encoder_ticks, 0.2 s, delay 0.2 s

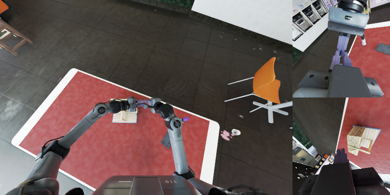R joints -12 -9 -11 115 -26 -66 116, 452 -22 363, 53 42 -74, -81 0 -58, 2. L joints 15 38 -42 103 -38 2 -7, 437 13 380, 26 -89 -37, -82 0 -57, 14. Torso joints 703. Base. Head 0 69. Camera 216 0 1050, 36 0 -93, 0 -100 0
1913,1949,1919,3354,1748,1300,3365,2,2222,2480,1565,3222,1620,2066,1963,14,703,0,0,2048,2047,2830

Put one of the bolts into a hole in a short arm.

1913,1948,1920,3354,1747,1300,3365,2,2231,2465,1558,3203,1620,2065,1956,24,703,0,0,2048,2049,2830
